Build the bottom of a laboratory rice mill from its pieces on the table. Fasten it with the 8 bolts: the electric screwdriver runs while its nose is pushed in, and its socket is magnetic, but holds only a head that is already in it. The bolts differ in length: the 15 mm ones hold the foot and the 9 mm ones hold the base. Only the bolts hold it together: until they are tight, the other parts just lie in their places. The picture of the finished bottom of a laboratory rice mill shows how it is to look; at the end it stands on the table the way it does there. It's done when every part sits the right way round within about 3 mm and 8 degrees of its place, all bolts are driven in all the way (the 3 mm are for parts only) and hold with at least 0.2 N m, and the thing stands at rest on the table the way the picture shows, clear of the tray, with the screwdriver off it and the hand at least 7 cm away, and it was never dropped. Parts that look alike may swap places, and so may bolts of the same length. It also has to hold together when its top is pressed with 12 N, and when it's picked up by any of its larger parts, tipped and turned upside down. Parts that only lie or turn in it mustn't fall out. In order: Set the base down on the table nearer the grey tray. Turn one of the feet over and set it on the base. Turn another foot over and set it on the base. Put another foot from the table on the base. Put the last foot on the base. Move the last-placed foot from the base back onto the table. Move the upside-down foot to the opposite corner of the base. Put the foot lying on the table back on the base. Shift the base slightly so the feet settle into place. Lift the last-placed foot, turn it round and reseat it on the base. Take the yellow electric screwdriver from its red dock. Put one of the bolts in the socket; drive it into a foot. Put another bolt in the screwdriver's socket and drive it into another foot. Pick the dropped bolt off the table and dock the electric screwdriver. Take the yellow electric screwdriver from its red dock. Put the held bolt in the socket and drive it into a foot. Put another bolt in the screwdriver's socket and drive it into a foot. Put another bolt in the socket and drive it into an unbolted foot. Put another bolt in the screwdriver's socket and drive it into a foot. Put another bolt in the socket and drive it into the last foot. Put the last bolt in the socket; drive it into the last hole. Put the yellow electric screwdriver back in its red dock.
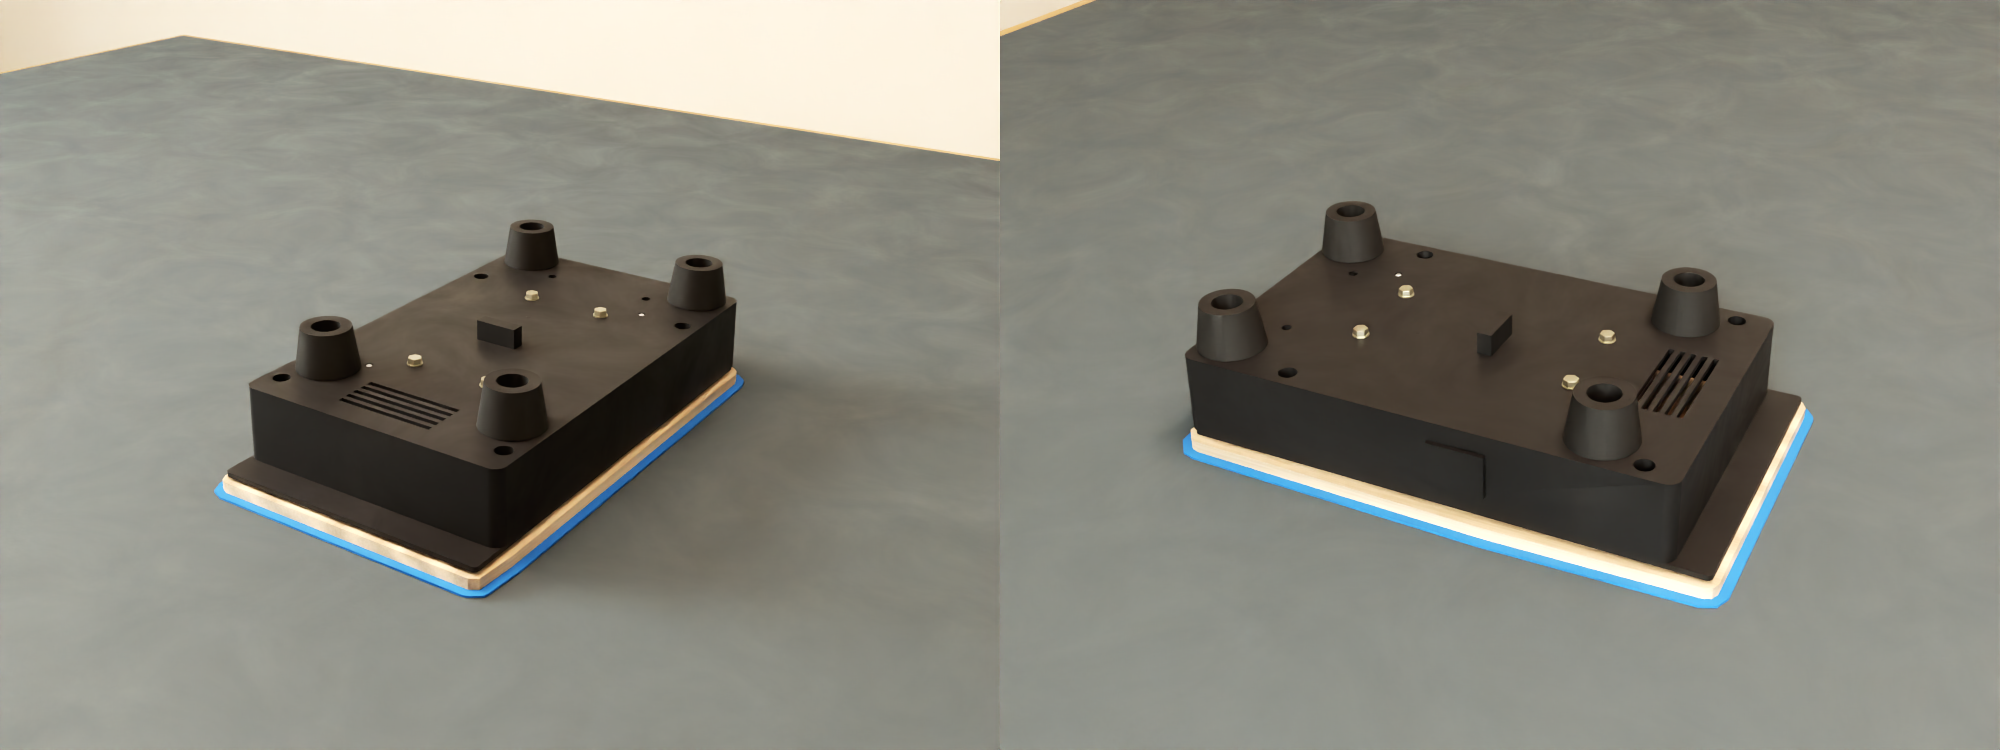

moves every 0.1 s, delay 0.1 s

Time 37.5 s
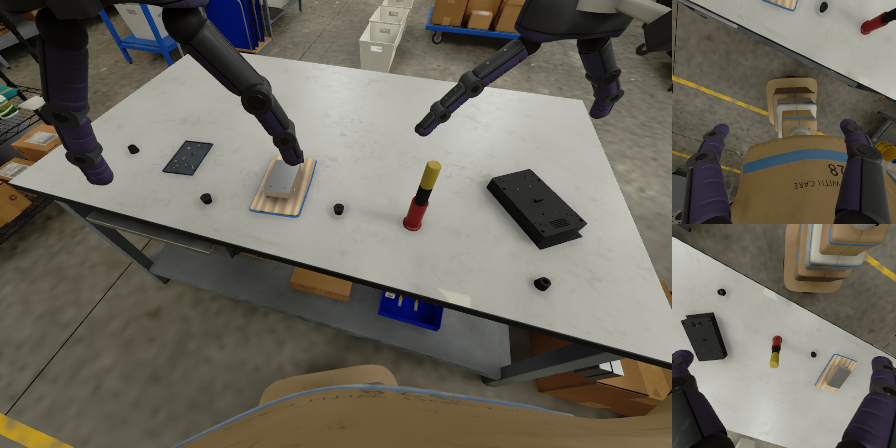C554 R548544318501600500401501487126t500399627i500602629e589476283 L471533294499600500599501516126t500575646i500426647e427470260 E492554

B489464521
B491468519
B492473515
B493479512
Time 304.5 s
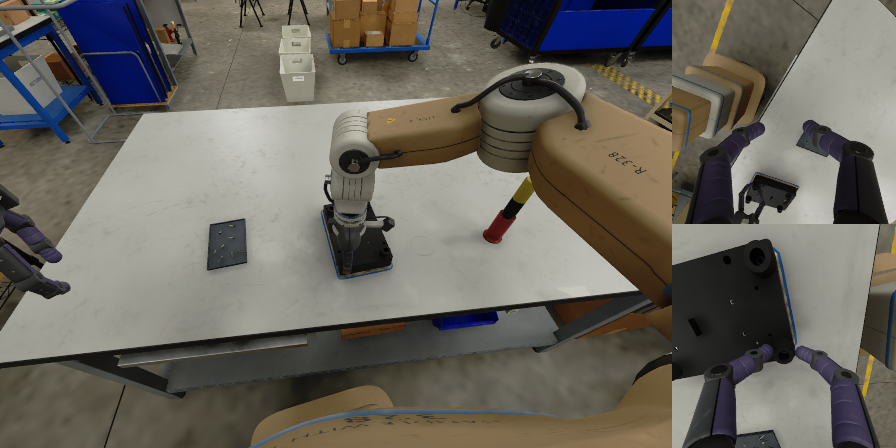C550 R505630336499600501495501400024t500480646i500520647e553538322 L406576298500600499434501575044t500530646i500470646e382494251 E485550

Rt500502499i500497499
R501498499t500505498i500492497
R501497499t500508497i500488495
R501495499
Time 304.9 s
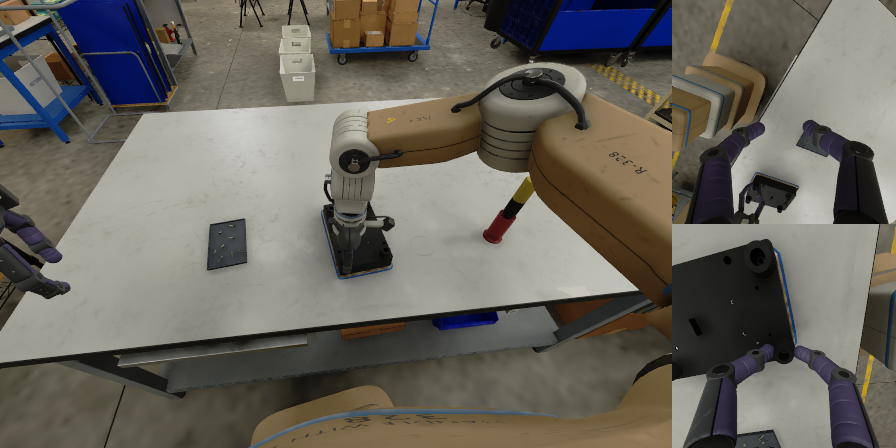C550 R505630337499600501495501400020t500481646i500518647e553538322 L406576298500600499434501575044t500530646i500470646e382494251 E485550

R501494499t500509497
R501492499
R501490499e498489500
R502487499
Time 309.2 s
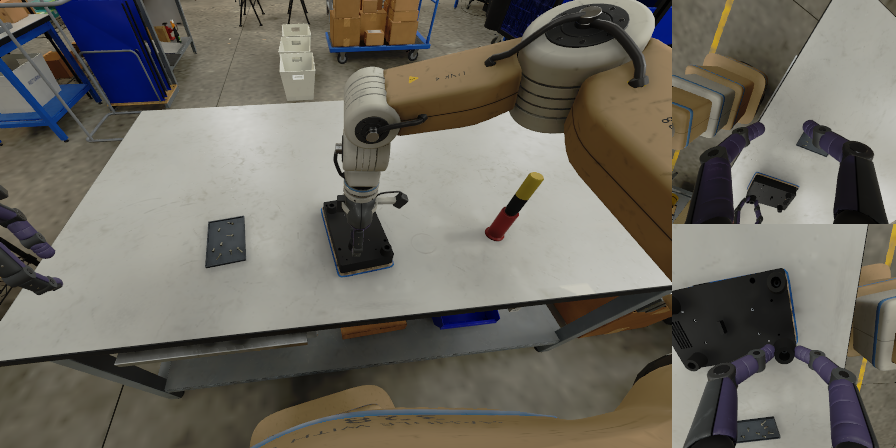C550 R511617339499600501501501400020t500482646i500519647e557526322 L406574298500600499434501575044t500530646i500470646e383493250 E485550

R544500521500489500500
R546499522501488500500
R546499521501488500500
R544498520500488500500
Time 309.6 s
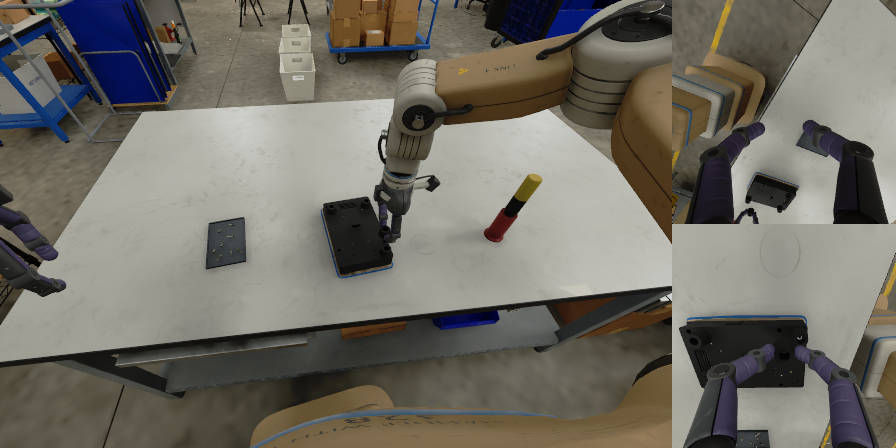C550 R530618349498600501518501402020t500482646i500519647e571524322 L406574298500600499434501575044t500530646i500470646e382493251 E485550

R541501518500488500500
R536505516501490500500
R526514512501493500500
R515523507500496500500
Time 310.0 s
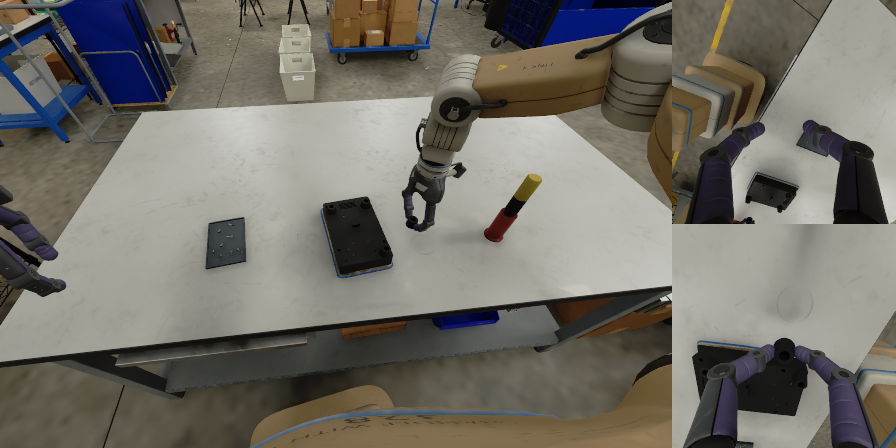C550 R546620357498600501533502406019t500482646i500518647e581524321 L406574298500600499434501575044t500530646i500470646e382493251 E485550

R507528502
R502529499
R500525498501500500500
R500520498
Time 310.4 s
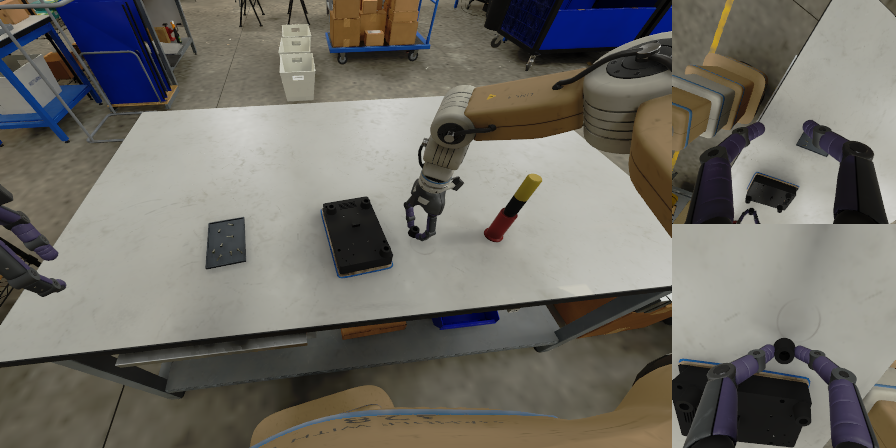C550 R549632358498600500536501407019t500482646i500518647e580531322 L406574298500600499434501575044t500530646i500470646e382493251 E485550

R500512499
R500507499
R500503499
hold
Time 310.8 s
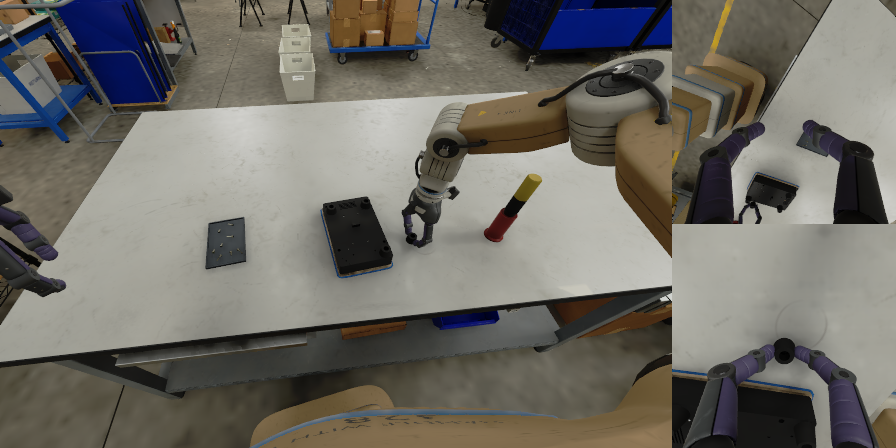C550 R549638358498600500536501407019t500482646i500518647e579536322 L406574298500600499434501575044t500530646i500470646e382493251 E485550

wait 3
R501499499
R500500498
R500501498
R500502498
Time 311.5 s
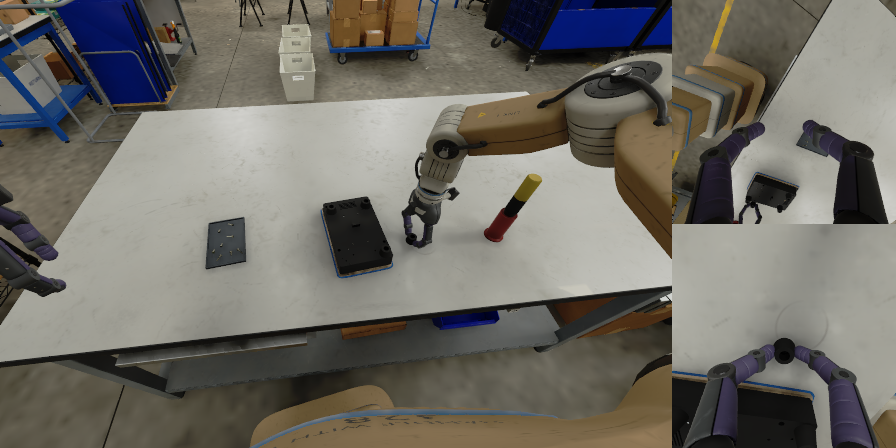C550 R549638358498600501536501407019t500482646i500518647e579536322 L406574298500600499434501575044t500530646i500470646e382493251 E485550

R501502498
R501501498
R501501498
R501502498
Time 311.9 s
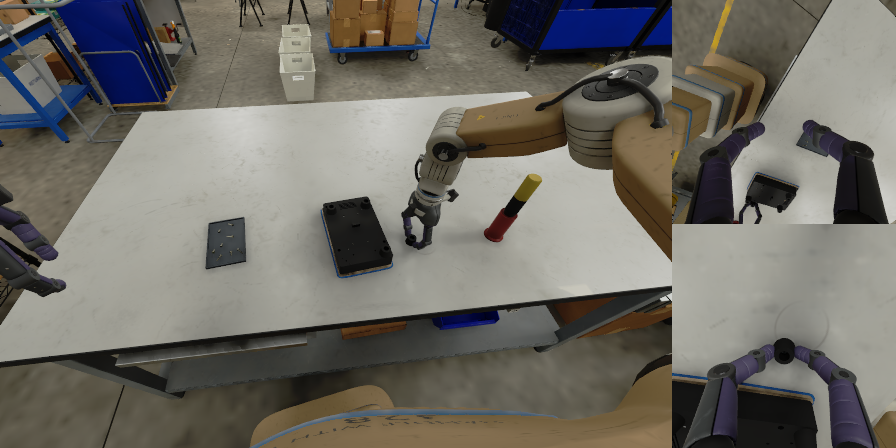C550 R549639358498600501536502407019t500482646i500518647e579537322 L406574298500600499434501575044t500530646i500470646e382493251 E485550

R500498499
hold
hold
R501499498
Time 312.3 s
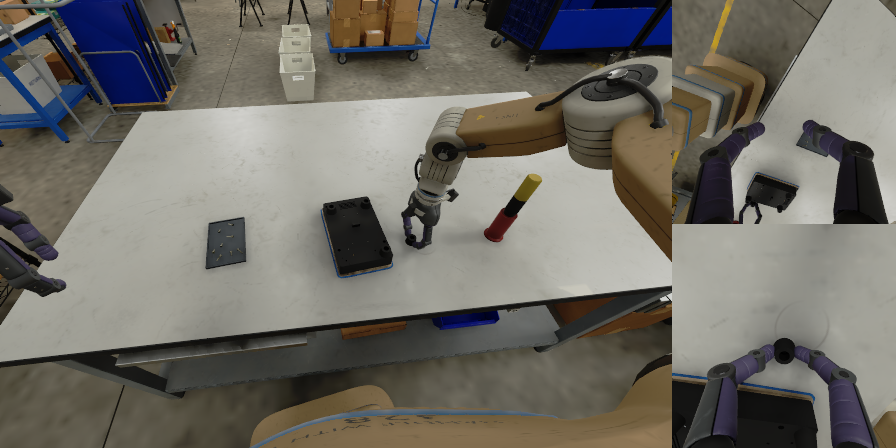C550 R549639358498600501536501407019t500482646i500518647e579537322 L406574298500600499434501575044t500530646i500470646e382493251 E485550

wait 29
Rt500506498i500490497
Rt500503499i500496499
Rt500499500i500501500
Rt500497500i500503500
R500498499t500496500i500505500
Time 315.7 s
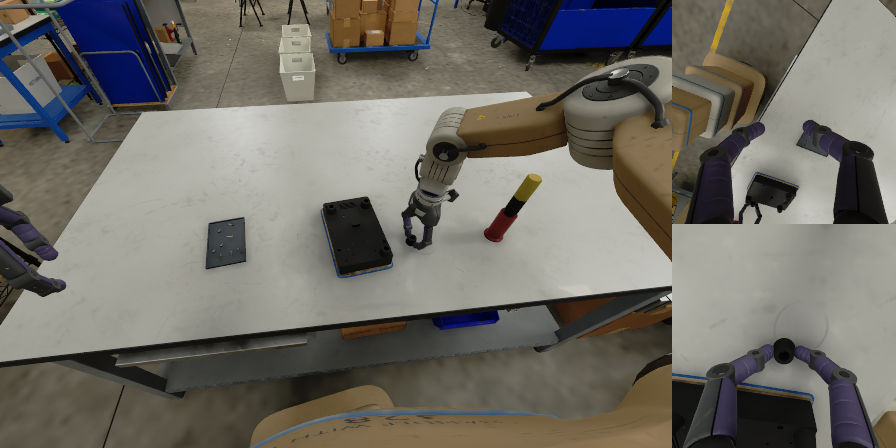C550 R549639358498600501536501407022t500481646i500519647e579537322 L406574298500600499434501575044t500530646i500470646e382493251 E485550

Rt500488500i500512500
Rt500490500i500509500
hold
hold
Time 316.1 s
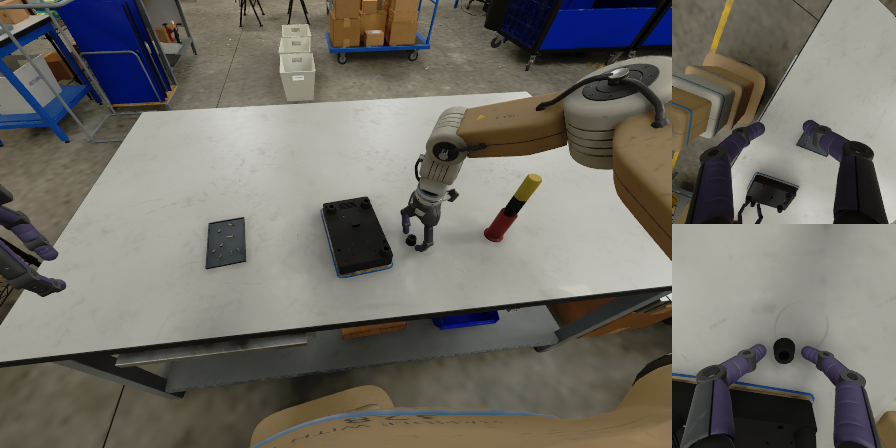C550 R549639358498600501536501407043t500470646i500529647e579537322 L406574298500600499434501575044t500530646i500470646e382493251 E485550

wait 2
R500495498e501503500
R501490498
R502482499
R501475500
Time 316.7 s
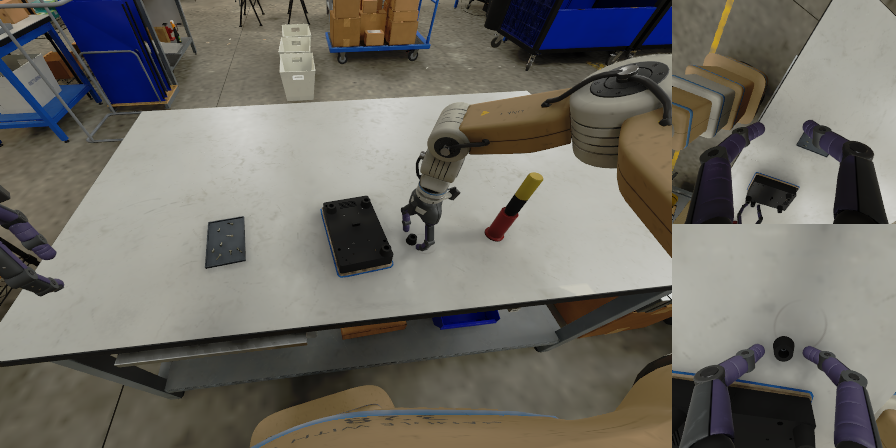C550 R549636357498600501535501407044t500469646i500530647e580536322 L406573298500600499434501575044t500530646i500470646e382493250 E485550

R500473499
R499474498500499500500t500499500i500502500
R501474500500496500500
R504475504500492500500t500497500i500503500
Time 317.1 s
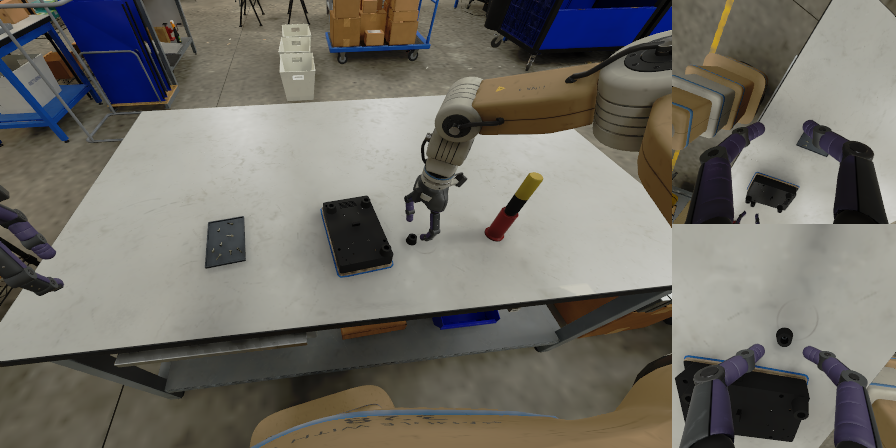C550 R549627358498600501536502407044t500469646i500530647e583529321 L406573298500600499434501575044t500530646i500470646e382493250 E485550

R507478509500484500500t500498500i500502500
R510482513499476499500
R512483516500471499500e488495502
R513483517501469499500
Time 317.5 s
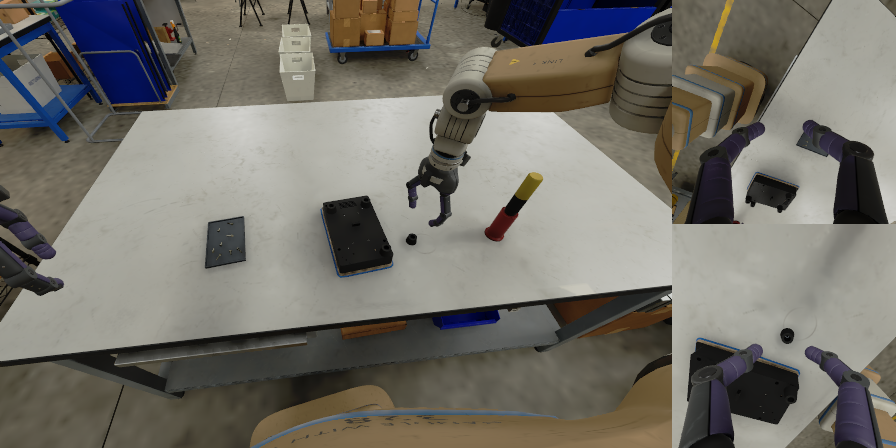C550 R552617361498600500556501417049t500467646i500533647e582523321 L406573298500600499434501575044t500530646i500470646e382493251 E485550

R513484516501467499500
R512485515501468499500e485499502
R512486515500469499500
R512487515500470499500e481504503
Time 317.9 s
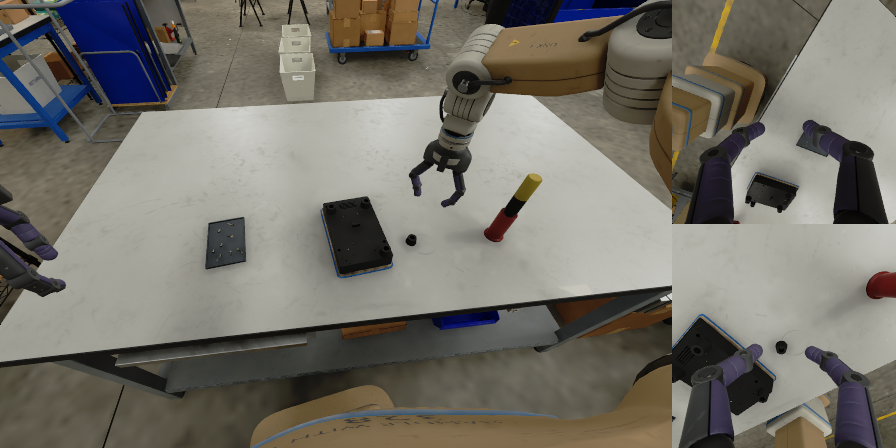C550 R557611369498600500588501452050t500467646i500533647e578522321 L406574298500600499434501575044t500530646i500470646e382493251 E485550

R509488513501476500500
R506493507501484500500
R503495503501492500500
hold
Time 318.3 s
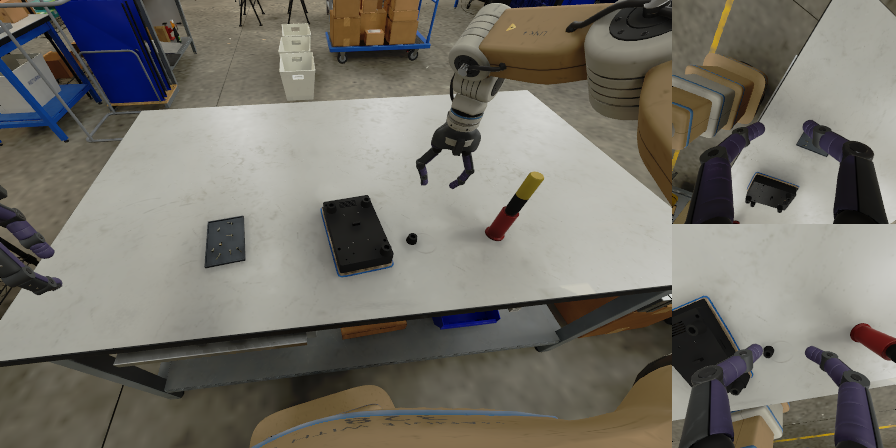C550 R561606374499600500599501485050t500467646i500533647e573521321 L406573298500600499434501575044t500530646i500470646e382492250 E485550

hold
hold
hold
B499500504
R500499498500499500500 B498501516
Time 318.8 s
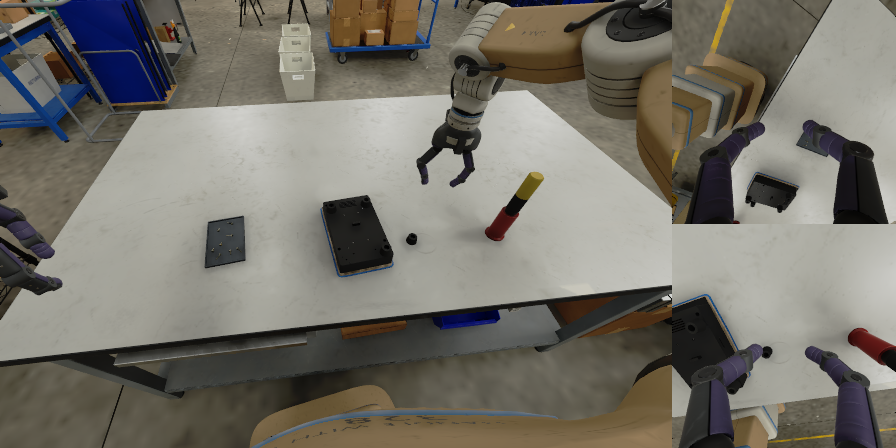C550 R561606375499600500599501487050t500467646i500533647e573521321 L406573298500600499434501575044t500530646i500470646e382492250 E485550

R500498497 B496502534
B493503549
B491503558
B491503560
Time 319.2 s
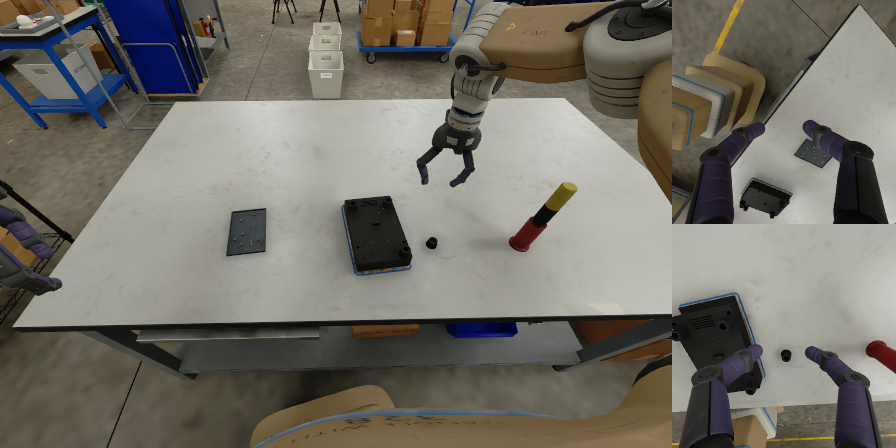C550 R561606375499600500599501488050t500467646i500533647e575520320 L406573297500600499434501575044t500530646i500470646e383492253 E485550

B492503556
B494502543
R501500499 B496501527
hold
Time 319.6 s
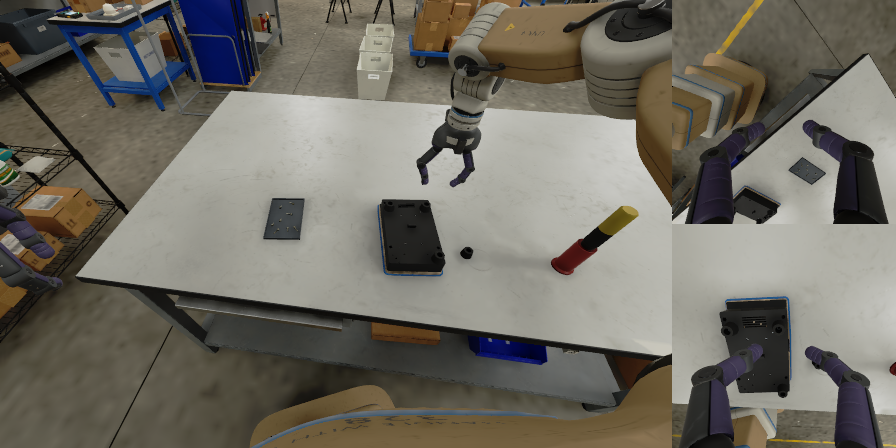C550 R561606375499600500599501488050t500467646i500533647e574521321 L406573298501600499434501575044t500530646i500470646e383492252 E485550

hold
hold
hold
hold
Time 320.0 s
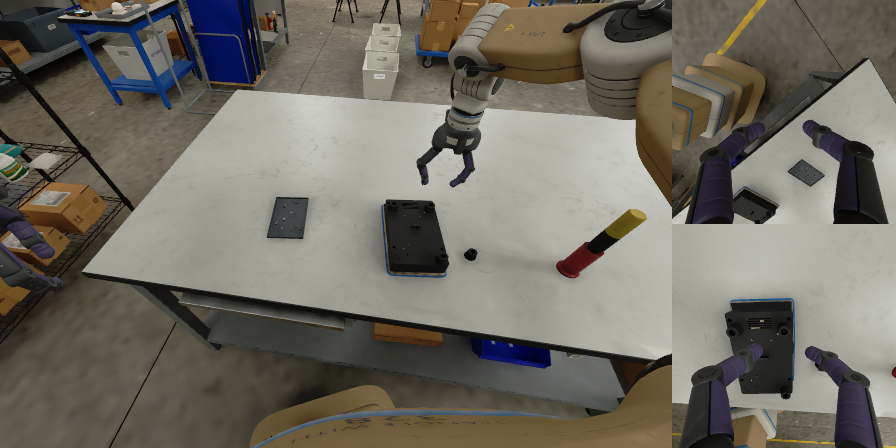C550 R561606375499600500599501488050t500467646i500533647e573521321 L406573298500600499434501575044t500530646i500470646e382492250 E485550

hold
hold
hold
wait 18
R500501498
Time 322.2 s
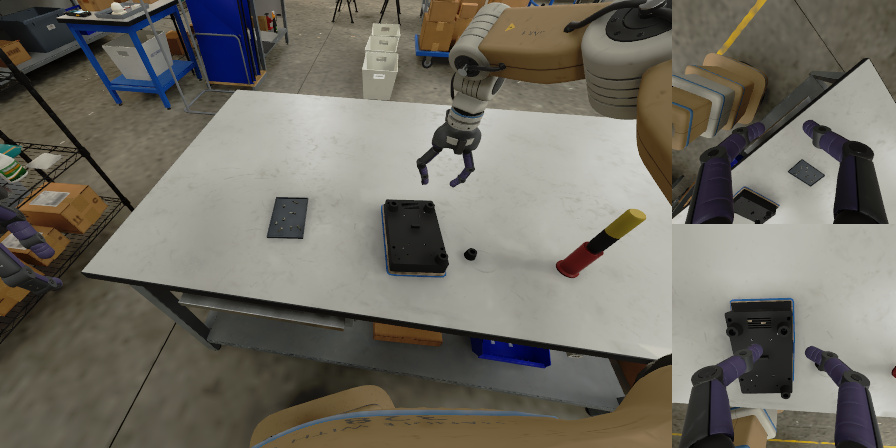C550 R561606375499600500599501488050t500467646i500533647e573521321 L406573298500600499434501575044t500530646i500470646e382492250 E485550

R499505498
R499511498
R499516499501500499500e493518503
R499518499
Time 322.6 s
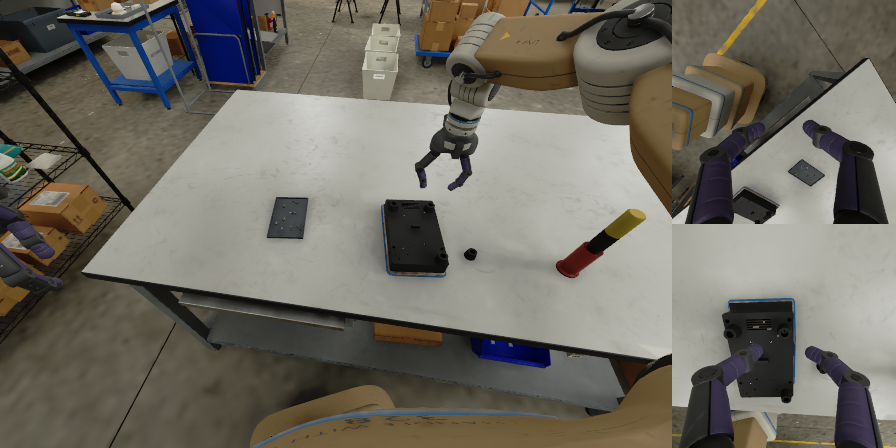C550 R561610375499600500599501488050t500467646i500533647e573522322 L406573298500600499434501575044t500530646i500470646e382492250 E485550

R500517497
R500513497
R500508497
R500504497
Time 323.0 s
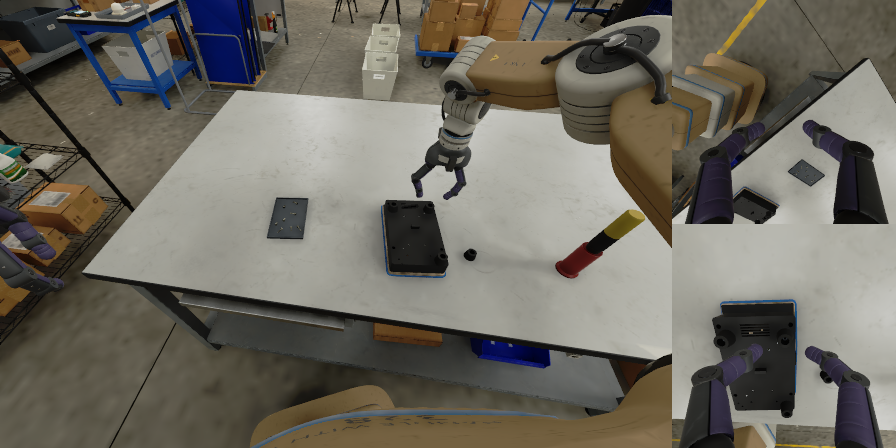C550 R561617375500600500599500488050t500467646i500533647e572529323 L406573298500600499434501575044t500530646i500470646e382493250 E485550

R500501498
hold
hold
hold
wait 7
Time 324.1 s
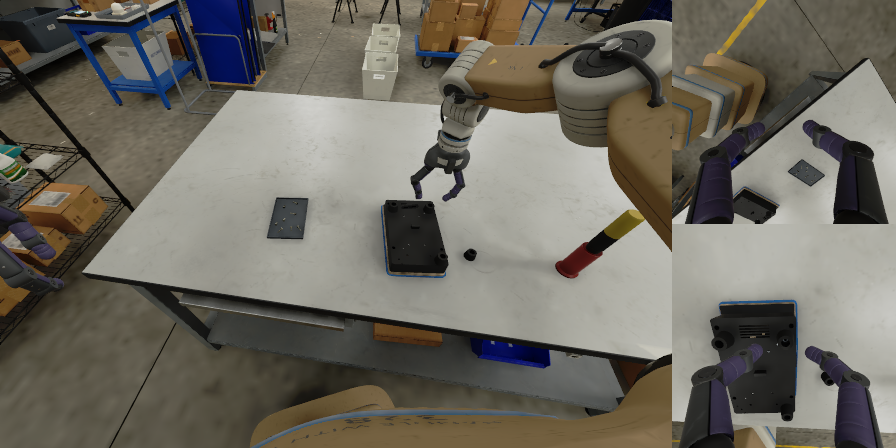C550 R561618375500600501599500488050t500467646i500533647e572530323 L406573298500600499434501575044t500530646i500470646e382493250 E485550

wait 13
R500499497
R501501497
R501504497t500501500i500498500
R502508497t500505499i500492498
R502510497t500507499i500490498
